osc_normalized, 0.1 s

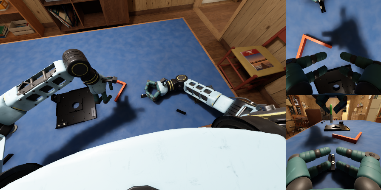R 396 -88 790, -1 99 -16, 100 1 0, 10, tips 19 -13 109, 19 13 109, -19 13 109, -19 -13 109. L 386 96 875, -4 -17 -98, -97 22 1, 26, tips 19 21 109, 19 -21 109, -19 -21 109, -19 21 109. Base. Camera 114 -14 1359, 43 -10 -90, -22 -97 0

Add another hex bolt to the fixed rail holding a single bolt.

[-0.001, -0.017, 0.021, 0.000, 0.000, 0.000, 0.83, 0.000, 0.000, 0.000, 0.000, 0.000, 0.000, 0.000, 0.000, 0.000, 0.000, 0.000, 0.000, 0.004, -0.116, -0.053, 0.008, -0.003, 0.053, 0.55, 0.000, 0.000, 0.000, 0.000, 0.000, 0.000, 0.000, 0.000, 0.000, 0.000, 0.000, 0.000, 0.000, 0.000, 0.000]
